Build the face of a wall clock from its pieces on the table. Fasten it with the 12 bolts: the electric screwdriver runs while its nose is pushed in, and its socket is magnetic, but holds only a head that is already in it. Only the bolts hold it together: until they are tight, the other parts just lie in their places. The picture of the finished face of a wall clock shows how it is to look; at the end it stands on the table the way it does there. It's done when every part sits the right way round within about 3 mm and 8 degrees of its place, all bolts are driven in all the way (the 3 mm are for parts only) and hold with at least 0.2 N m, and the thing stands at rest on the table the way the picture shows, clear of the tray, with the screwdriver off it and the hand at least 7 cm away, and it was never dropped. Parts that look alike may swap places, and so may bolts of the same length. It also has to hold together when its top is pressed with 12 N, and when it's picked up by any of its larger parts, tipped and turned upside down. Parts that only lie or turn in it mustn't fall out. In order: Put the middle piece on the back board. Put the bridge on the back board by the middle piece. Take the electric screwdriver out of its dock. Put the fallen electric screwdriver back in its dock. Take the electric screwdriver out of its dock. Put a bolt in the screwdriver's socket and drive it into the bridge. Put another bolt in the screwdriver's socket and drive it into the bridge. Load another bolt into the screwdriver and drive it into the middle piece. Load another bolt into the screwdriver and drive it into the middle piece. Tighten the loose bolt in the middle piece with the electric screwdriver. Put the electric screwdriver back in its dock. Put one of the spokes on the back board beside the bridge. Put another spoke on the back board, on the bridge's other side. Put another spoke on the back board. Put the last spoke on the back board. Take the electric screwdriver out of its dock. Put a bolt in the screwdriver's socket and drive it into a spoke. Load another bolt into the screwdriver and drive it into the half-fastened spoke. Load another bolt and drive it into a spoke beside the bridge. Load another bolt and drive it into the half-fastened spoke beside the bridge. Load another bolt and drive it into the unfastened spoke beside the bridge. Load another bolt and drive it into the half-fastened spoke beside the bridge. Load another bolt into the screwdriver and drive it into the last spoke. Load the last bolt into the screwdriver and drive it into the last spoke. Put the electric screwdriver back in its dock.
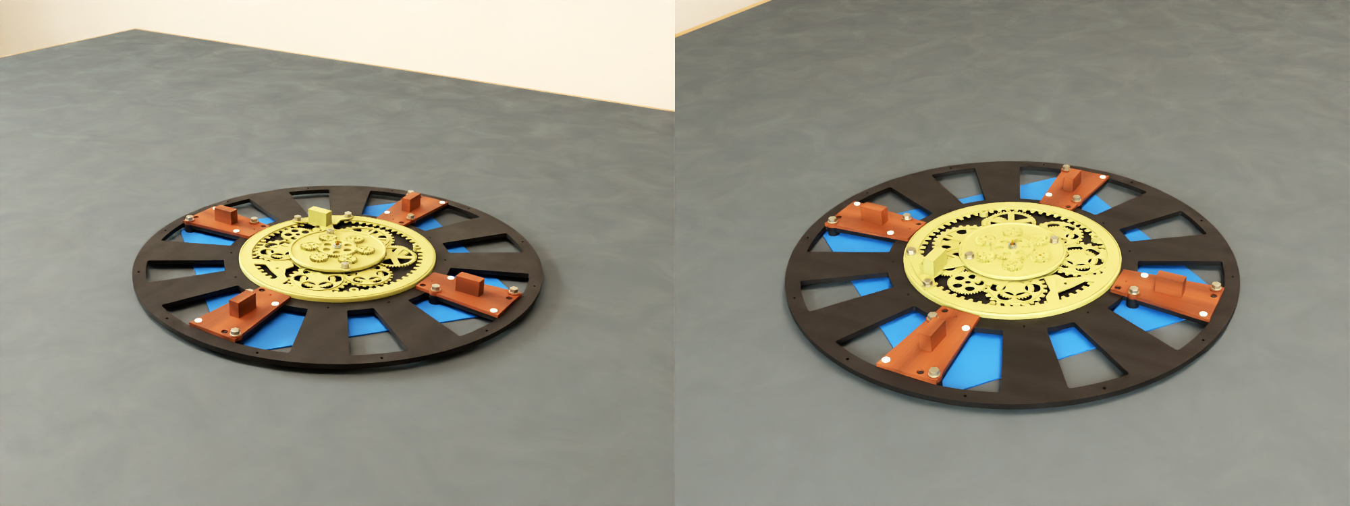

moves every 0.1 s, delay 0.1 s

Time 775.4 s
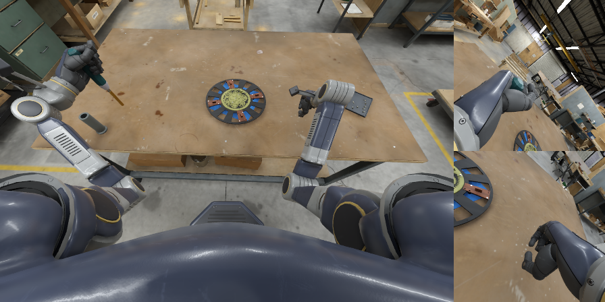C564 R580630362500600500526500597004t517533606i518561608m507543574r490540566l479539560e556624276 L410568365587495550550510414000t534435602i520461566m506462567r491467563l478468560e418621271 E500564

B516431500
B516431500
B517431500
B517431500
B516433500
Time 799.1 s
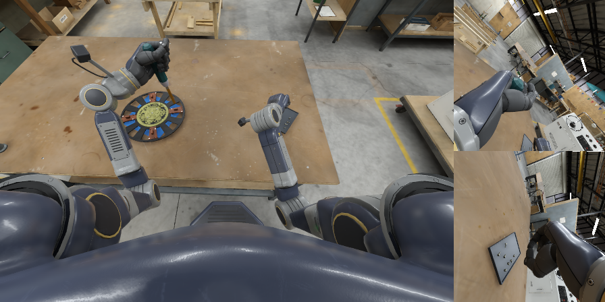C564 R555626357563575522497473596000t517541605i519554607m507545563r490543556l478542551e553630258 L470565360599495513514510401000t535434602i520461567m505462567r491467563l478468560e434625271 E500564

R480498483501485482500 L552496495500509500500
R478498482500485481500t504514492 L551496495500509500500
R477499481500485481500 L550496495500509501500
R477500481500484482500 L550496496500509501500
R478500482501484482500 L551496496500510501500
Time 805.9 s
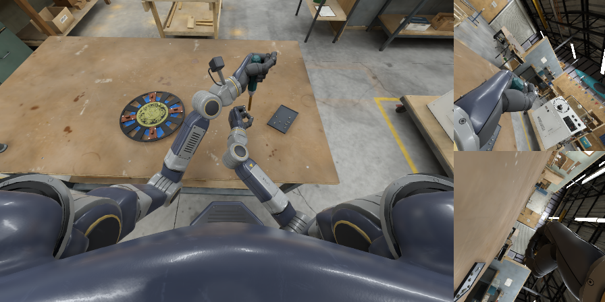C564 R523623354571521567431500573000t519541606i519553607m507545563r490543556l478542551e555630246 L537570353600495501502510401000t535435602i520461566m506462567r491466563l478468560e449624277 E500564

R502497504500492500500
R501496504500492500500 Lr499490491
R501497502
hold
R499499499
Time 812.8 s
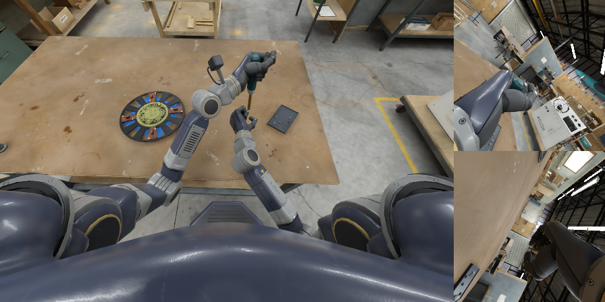C564 R523621350561521576422500563005t518532606i518562608m507543574r490540566l479539559e557629235 L536569354600495501502510401000t535435602i520460566m505462566r491467562l478468560e449624278 E500564

R519501497497513515500t501513494i502489494m500500497l501500497 L465500504500495501500l499491488
R519501504497516519500t502512494i502489494m500500497r500500497l501500497 L455507503500493501500
R519501508497517520500t501507497i501493497m500500497r500500497l501500498 L451509502500492501500
R520501508496517520500t499494503i498505504m499500503r500500502l500500502 L451508501500492501500
R521501508496517520500t499493503i499505504l500500502 L451508501500492501500
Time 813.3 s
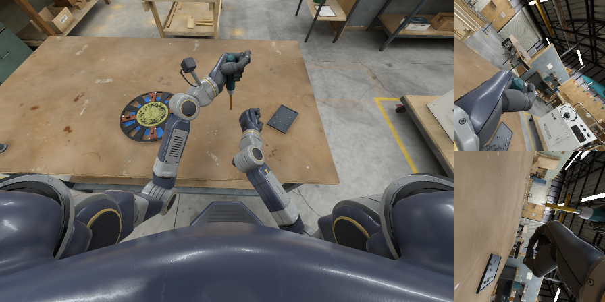C564 R534623348568544559442483580000t518542603i520553604m507543570r491540562l480539556e556630238 L517571356599496512512510401000t535435602i520460566m505462566r491467562l478468560e445627269 E500564

R521501508497517520500i499505503m500500502 L451509501500493501500r499489492
R520502509497516520500m500500501r499500502l500500502 L452509502500493501500
R520503509496516520500 L452508503500492501500
R521503508496517520500 L453508503500492501500
R520503508496517520500 L452508502500492501500t499499500
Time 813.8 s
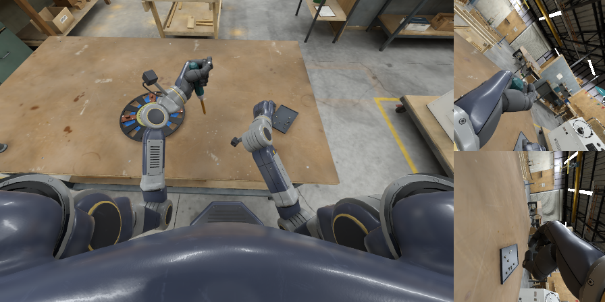C564 R545626352560573534479474594000t517535606i519558608m506543574r490540566l479539559e554630251 L490576359596497527527510404000t535435602i520460566m505462566r491466562l478468559e443630258 E500564

R520504508497517520500 L451508501500492501500
R520505509497517520500 L451509501499492501500
R520506508496516520500 L451510502499492501500
R521507508496516520500 L452510502500492501500t499498499l500490489
R520509507497516519500 L454511502500492501500
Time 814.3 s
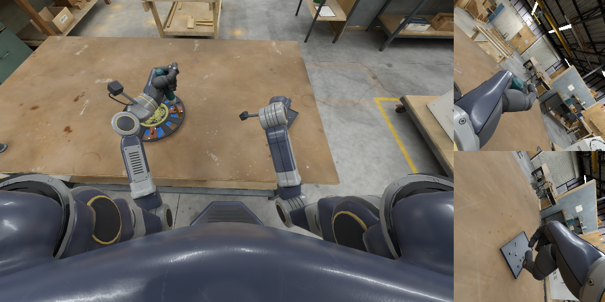C564 R555629356535593512519480596001t517535606i519558608m506543574r490540566l479539560e554629263 L462582361591498542542509410000t535435602i520460566m505462566r491466562l478468559e444630253 E500564

R520512506497516518500 L457512502500493501500t499498498i501493490m500493490
R519518504497514516500 L468514501500496501500r499490491
R517522502498511513500 L479517501
R513519500499507509500 L488514501
R508512499499504506500 L495509500
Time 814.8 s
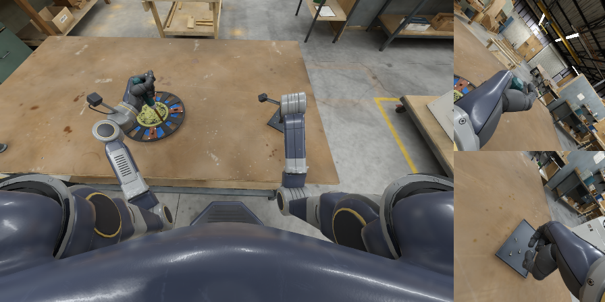C564 R564639359504600501549498587001t517535606i519558608m506543574r490540566l479539560e554627268 L441591362586498550550509414000t535434601i520460566m506461566r491467562l478468559e444630253 E500564

R504505499500502503500 L498504499
hold
R500500499 L500499499499499501500
L501499499
hold
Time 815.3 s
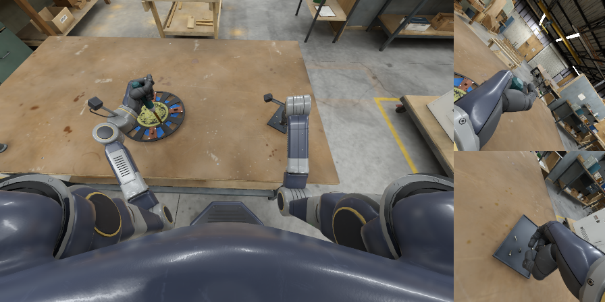C564 R566642359500600500552500586001t517535606i519558608m506543574r490540566l479539560e554628267 L440593363586499551551509414000t535434601i520460566m506461566r491467562l478468559e444630252 E500564

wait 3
Lm500493489
hold
Lt499499500
hold
Lr498489492
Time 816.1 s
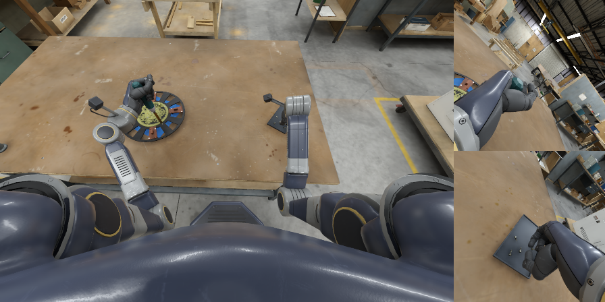C564 R566642359500600500552500586001t517535606i519558608m506543574r490540566l479539560e554628267 L441593363586499551551509414000t535435602i520460566m506461566r491467562l478468559e444630252 E500564

hold
Ll500491489
hold
hold
Lt499498499
hold
Lt499498498
Lr499489492
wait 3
Lt499499499
Lm499493489
hold
hold
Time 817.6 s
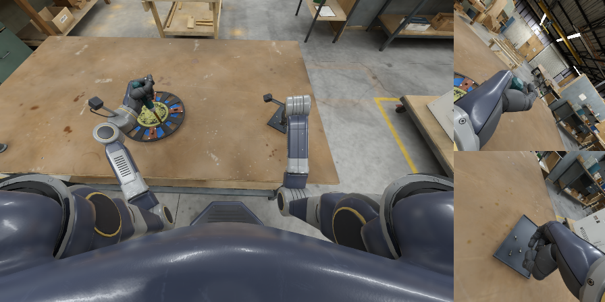C564 R566642359500600500552500586001t517535606i519558608m506543574r490540566l479539560e554628267 L441593363586499551551509414000t534435601i520460566m505461566r491466562l478468559e444630252 E500564

hold
hold
Lt499499500
Lm500493489
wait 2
Lr499490491
L500500499l499491489
Lt499498499
L500502499
L501503499
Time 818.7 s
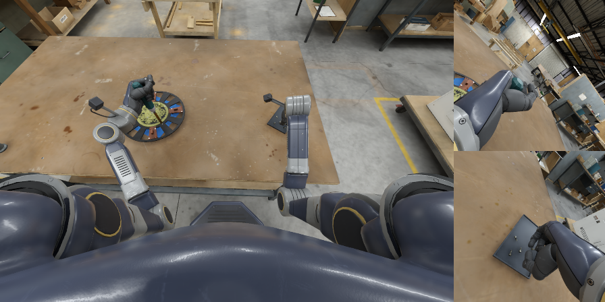C564 R566642359500600500552500586001t517535606i519558608m506543574r490540566l479539560e554628267 L440593363586499551551509414000t534435602i520460566m505461566r491467562l477468559e444630252 E500564

L501503499
L500503499
L500504499
L500504499i500493490l500490489
L500504499
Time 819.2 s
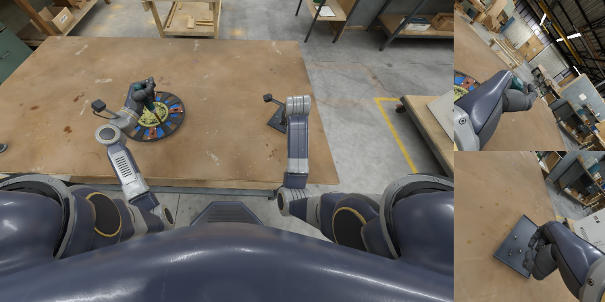C564 R566642359500600500552500586001t517535606i519558608m506543574r490540566l479539560e554628267 L440595363586499551551509414000t534435602i520460566m505461566r491467562l477468559e445630251 E500564

L500499499
hold
Li501493490r498489492
L500499499
hold
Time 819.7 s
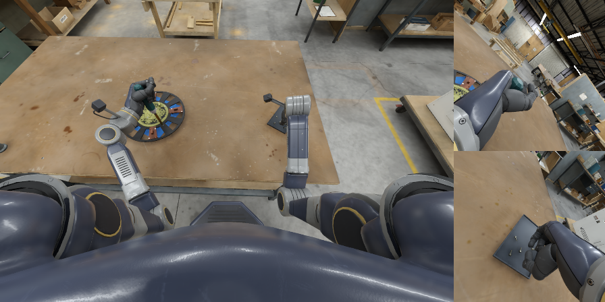C564 R566642359500600500552500586001t517535606i519558608m506543574r490540566l479539560e554628267 L440595363586499551551509414000t534435602i520460566m505461566r491467562l478468559e445630252 E500564

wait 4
Lt500498498r499489492
hold
hold
L500498499
L500495499
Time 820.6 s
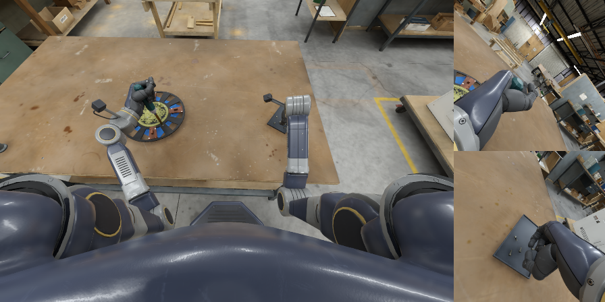C564 R566642359500600500552500586001t517535606i519558608m506543574r490540566l479539560e554628267 L440595363586499551551509414000t535434601i520460566m505461566r491466562l478468559e445630252 E500564

L500492496
L499491491500501500500
L497493486t499499499
L495496482
L494498480t499499500
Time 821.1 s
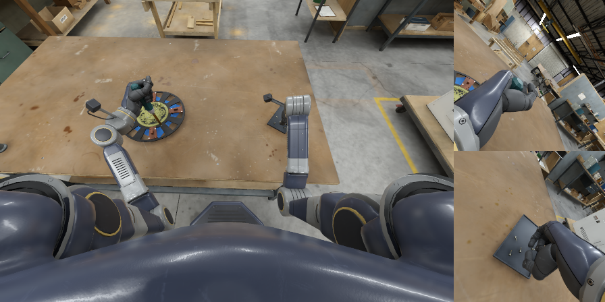C564 R566642359500600500552500586001t517535606i519558608m506543574r490540566l479539560e554628267 L439593359586499550550509414000t535434601i520460566m505461566r491466562l478468559e446630250 E500564

L494499481i501493490
L494499481
L495499482
L497501486
L498502492501501500500
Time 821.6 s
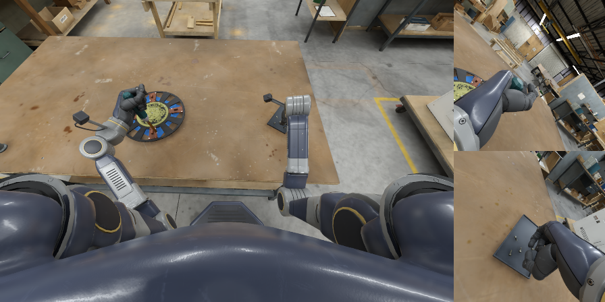C564 R566642359500600500552500586001t517535606i519558608m506543574r490540566l479539560e554628267 L436593350586499550550509414000t535435602i520460566m505461566r491466562l478468559e449630246 E500564

L500502496
hold
Lt499498499r499490491
hold
hold
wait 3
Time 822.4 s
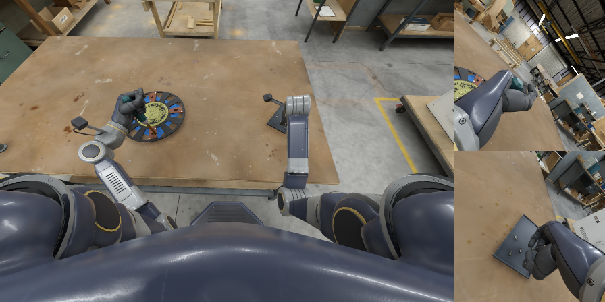C564 R566642359500600500552500586001t517535606i519558608m506543574r490540566l479539560e554628267 L436594348587498550550509414000t535435602i520460566m505461566r491467562l478468559e450630245 E500564

hold
hold
hold
hold
Lr499489492
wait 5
Lt499498498
hold
hold
hold
L500499497r498490492
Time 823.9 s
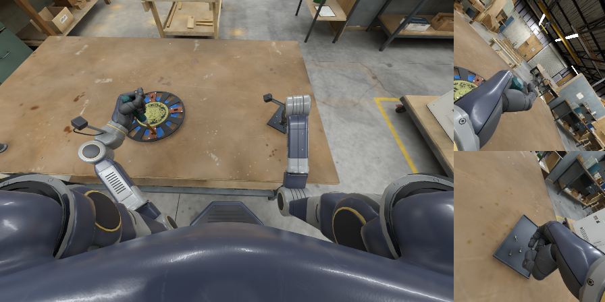C564 R566642359500600500552500586001t517535606i519558608m506543574r490540566l479539560e554628267 L436594348587498550550509414000t534434601i520460566m505461566r491466562l478468559e450630245 E500564

L500499496
L500499495
L500499495t499499500
L500499496
L500500498
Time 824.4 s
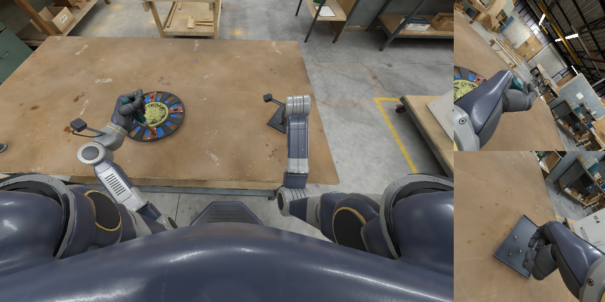C564 R566642359500600500552500586001t517535606i519558608m506543574r490540566l479539560e554628267 L436594346587498550550509414000t534434601i520460566m505461566r490466562l478468559e450630244 E500564

L500501499
L500503499
L500503499l500490489
L500503499
L500502499
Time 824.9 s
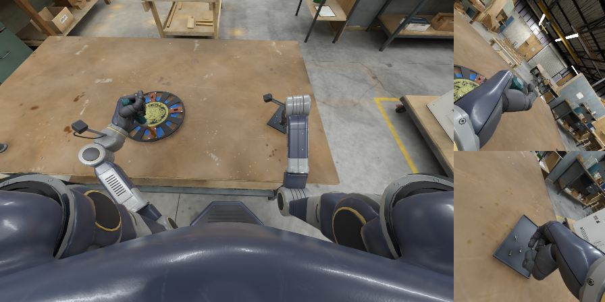C564 R566642359500600500552500586001t517535606i519558608m506543574r490540566l479539560e554628267 L436595346587498550550509414000t534435602i520460566m505461566r490466562l478468559e451630243 E500564

L500501498
hold
L500500499r499489492
hold
hold
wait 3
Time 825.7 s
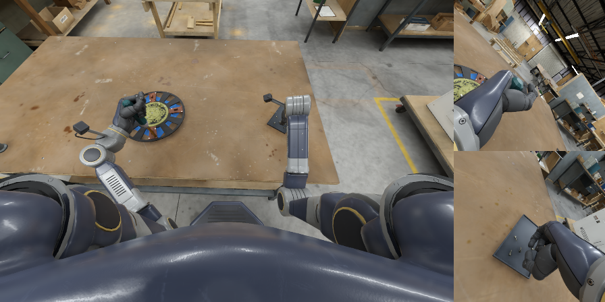C564 R566642359500600500552500586001t517535606i519558608m506543574r490540566l479539560e554628268 L436596346587498550550509414000t534435601i520460566m505461566r491466562l478468560e451630243 E500564

hold
hold
Lt499498499
hold
hold
hold
hold
Lt499499498
Ll499491490
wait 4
Lt500499500l500491489
L500500499r499490491
L500503499m500493489
L500506499
L500507499
L500508499
hold
